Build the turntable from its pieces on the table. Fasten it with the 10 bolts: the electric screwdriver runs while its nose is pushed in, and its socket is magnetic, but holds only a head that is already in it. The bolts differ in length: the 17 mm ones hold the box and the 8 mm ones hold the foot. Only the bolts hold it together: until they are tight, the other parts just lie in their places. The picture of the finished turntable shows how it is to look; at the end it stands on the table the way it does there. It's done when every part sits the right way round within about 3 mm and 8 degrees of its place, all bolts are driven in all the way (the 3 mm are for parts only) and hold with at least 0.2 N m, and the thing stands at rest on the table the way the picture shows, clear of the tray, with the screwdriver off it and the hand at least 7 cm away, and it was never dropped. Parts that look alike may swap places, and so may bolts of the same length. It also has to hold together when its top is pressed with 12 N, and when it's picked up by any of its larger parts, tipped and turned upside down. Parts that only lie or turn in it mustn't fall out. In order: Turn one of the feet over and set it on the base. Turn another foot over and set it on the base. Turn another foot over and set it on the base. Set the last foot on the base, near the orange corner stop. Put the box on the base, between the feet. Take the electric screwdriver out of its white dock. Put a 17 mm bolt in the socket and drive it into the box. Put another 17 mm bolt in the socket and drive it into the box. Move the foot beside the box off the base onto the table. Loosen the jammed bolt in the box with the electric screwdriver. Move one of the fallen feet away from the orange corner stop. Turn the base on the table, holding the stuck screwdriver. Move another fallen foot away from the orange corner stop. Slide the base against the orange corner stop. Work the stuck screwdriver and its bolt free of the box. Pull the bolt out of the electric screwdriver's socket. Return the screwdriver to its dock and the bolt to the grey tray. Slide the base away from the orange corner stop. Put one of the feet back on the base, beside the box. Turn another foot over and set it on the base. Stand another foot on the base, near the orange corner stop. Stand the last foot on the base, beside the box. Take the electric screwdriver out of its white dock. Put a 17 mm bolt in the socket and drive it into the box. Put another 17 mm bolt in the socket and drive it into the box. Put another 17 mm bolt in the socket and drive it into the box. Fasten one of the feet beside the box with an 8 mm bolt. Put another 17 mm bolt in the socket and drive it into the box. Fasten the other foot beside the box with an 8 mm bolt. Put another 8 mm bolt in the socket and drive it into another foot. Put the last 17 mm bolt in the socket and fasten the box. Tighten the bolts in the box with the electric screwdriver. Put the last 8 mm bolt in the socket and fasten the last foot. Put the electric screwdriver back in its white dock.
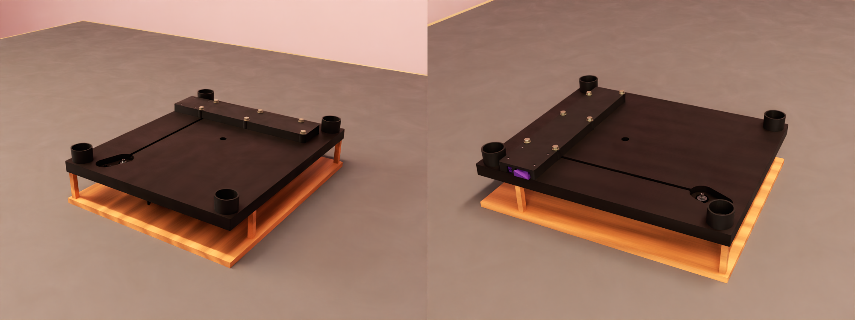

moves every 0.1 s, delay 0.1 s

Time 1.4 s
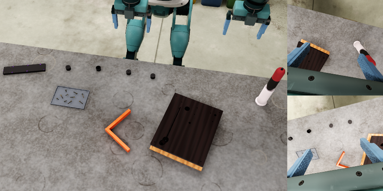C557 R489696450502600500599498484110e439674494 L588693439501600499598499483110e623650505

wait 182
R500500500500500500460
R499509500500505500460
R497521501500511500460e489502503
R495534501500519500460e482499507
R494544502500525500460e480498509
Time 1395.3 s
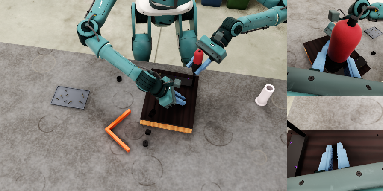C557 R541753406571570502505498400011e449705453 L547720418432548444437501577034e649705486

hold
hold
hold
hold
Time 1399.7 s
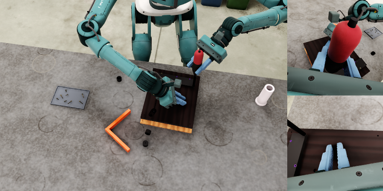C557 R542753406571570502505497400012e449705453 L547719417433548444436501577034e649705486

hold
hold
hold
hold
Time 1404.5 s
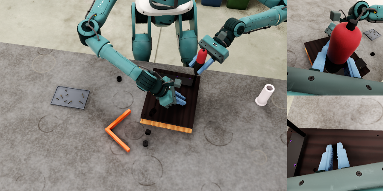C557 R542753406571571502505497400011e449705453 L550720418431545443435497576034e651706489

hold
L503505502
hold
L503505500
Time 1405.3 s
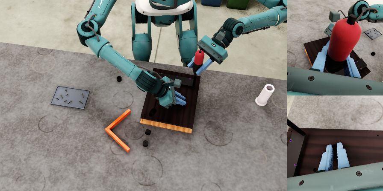C557 R542753406571570502505497400011e449705453 L548719418431546444437501577034e650706488

hold
hold
hold
hold
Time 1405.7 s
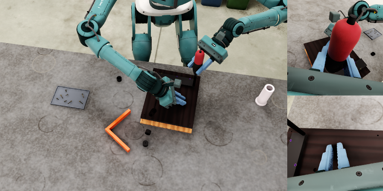C557 R542753406571570502505498400011e449705453 L548719418431546444437501577034e650706488

hold
hold
hold
hold
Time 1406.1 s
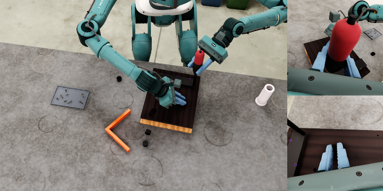C557 R542753406571570502505498400011e449705453 L548719418431546444437501577034e650706488

hold
hold
hold
hold
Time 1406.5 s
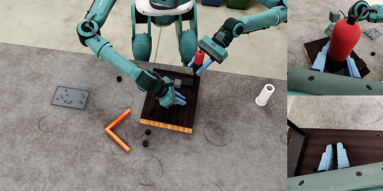C557 R542753406571570502505498400011e449705453 L548719418431546444437501577034e650706488

hold
hold
hold
hold
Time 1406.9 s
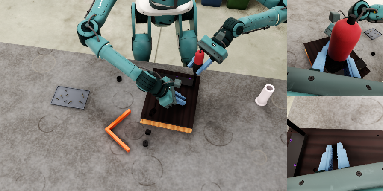C557 R542753406571570502505498400011e449705453 L548719418431546444437501577034e650706488

L504498501
hold
hold
hold
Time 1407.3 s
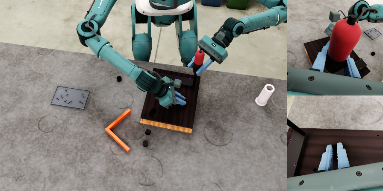C557 R542753406571570502505498400011e449705453 L548719418431546444437500577034e650706488

hold
hold
hold
hold
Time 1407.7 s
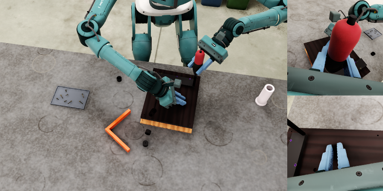C557 R542753406571570502505498400011e449705453 L548719418432546444437500577034e650706488

hold
hold
hold
hold
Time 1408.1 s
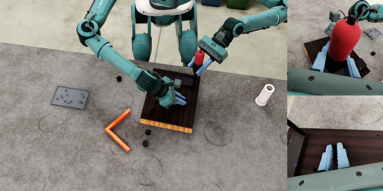C557 R542753406571570502505498400011e449705453 L548719418432546444437501577034e650706488

hold
hold
hold
hold
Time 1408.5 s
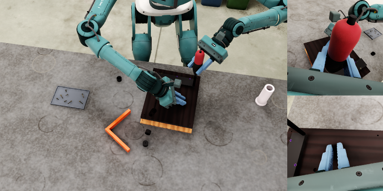C557 R542753406571570502505498400011e449705453 L548719418432546444437500577034e650706488

hold
hold
hold
hold
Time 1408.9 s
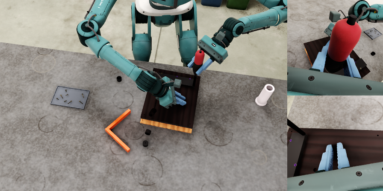C557 R542753406571570502505498400011e449705453 L548719418432547444437500577034e650706488

hold
hold
hold
hold
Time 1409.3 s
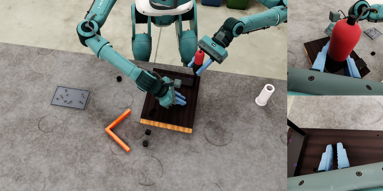C557 R542753406571570502505498400011e449705453 L548719418432547444437501577034e650706488

hold
hold
hold
hold
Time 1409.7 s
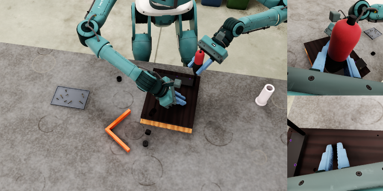C557 R542753406571570502505498400011e449705453 L548719418432547444437501577034e650706488

hold
hold
hold
hold
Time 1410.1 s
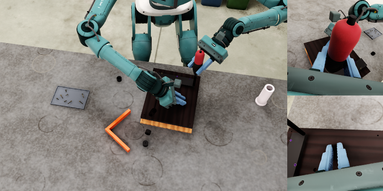C557 R542753406571570502505498400011e449705453 L548719418432547444437500577034e650706488

hold
hold
hold
hold
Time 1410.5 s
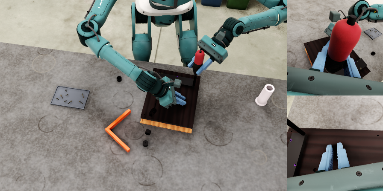C557 R542753406571570502505498400011e449705453 L548719418432547444437500577034e650706488

hold
hold
hold
hold
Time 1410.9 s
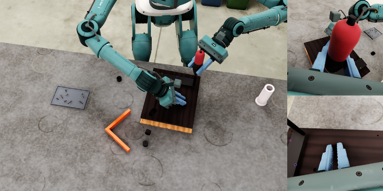C557 R542753406571570502505498400011e449705453 L548719418432547444437500577034e650705488

hold
hold
hold
hold
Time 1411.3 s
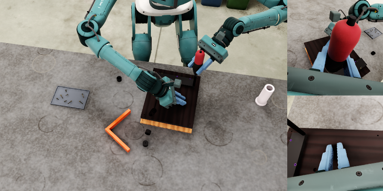C557 R542753406571570502505498400011e449705453 L548719418432547444437500577034e650705487

hold
hold
hold
hold
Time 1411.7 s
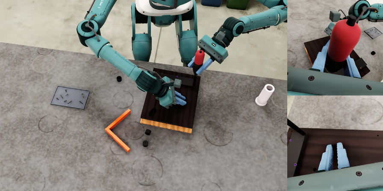C557 R542753406571570502505498400011e449705453 L548719418432548444437500577034e650705487

hold
hold
hold
hold
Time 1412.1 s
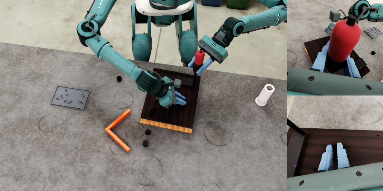C557 R542753406571570502505497400011e449705453 L548719418432547444437500577034e650705488

hold
hold
hold
hold
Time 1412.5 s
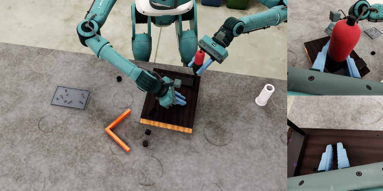C557 R542753406571570502505498400012e449705453 L548719418432547444437500577034e650705488

hold
hold
hold
hold
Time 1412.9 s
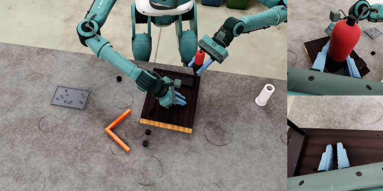C557 R542753406571570502505498400012e449705453 L548719418432548444437500577034e650705488

hold
R497511500 L501499500
R497512500 L500499499499500500500
R498513500 L499500498500500499500
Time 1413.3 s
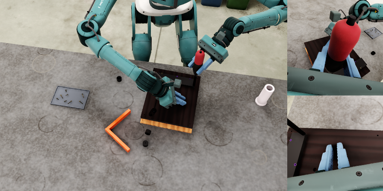C557 R542753406571570502505497400011e449705453 L548719418432548444437500577034e650705487

L498500497500500499500
L498500498500500499500
R498513500
L499500498
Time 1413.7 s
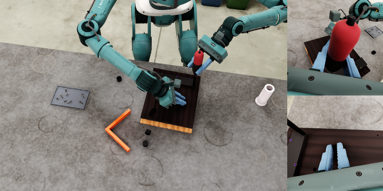C557 R542753406571570502505497400011e449705453 L548719417434550445436501577034e649704486

hold
hold
hold
hold
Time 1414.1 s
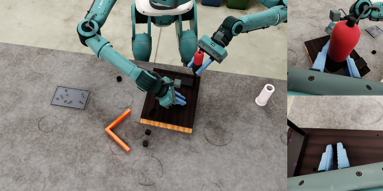C557 R542753406571570502505497400011e449705453 L547719417434551445436501577034e649704486

hold
hold
hold
L499501498
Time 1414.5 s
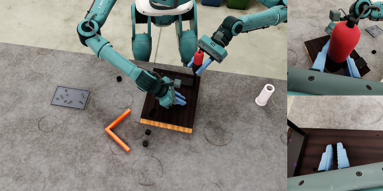C557 R542753406571570502505497400011e449705453 L547719417434550445436501577034e649704486

L500501498
hold
hold
L499501498499500500500
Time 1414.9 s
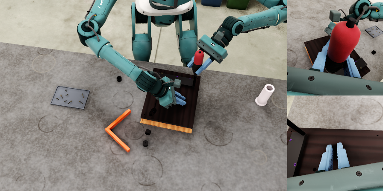C557 R542753406571570502505497400012e449705453 L547719417433550445436501577034e649704486

hold
hold
hold
hold
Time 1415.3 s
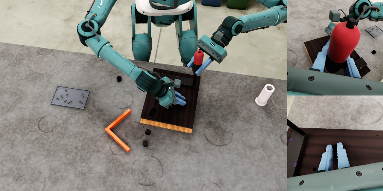C557 R542753406571570502505497400012e449705453 L547719417434550445437501577034e648704486

hold
hold
hold
hold
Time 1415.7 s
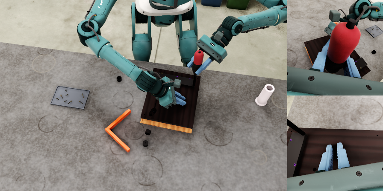C557 R542753406571570502505497400012e449705453 L547719417434551445437501577034e648704486

hold
hold
R498514501
L500501497500500500500
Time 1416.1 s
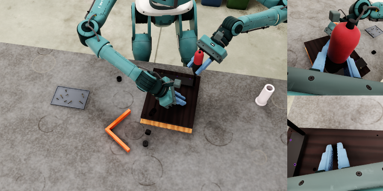C557 R542753406571570502505497400012e449706453 L547719417434550445437501577034e648704486

L499501497
L499501497500500500500
hold
hold
